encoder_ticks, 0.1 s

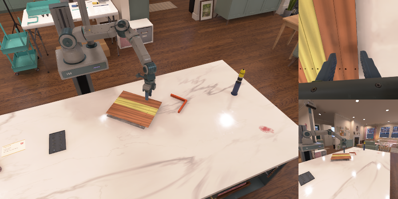R joints -78 80 -62 79 -113 -60 144, 506 406 69, 9 -10 -99, -69 72 -13, 44. Torso joints 592. Base. Camera 1452 35 1047, -66 26 -70, 38 92 -1
1159,2958,1345,2951,759,1360,3690,44,592,0,0,2048

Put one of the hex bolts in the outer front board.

1159,2908,1330,2969,743,1325,3675,44,592,0,0,2048
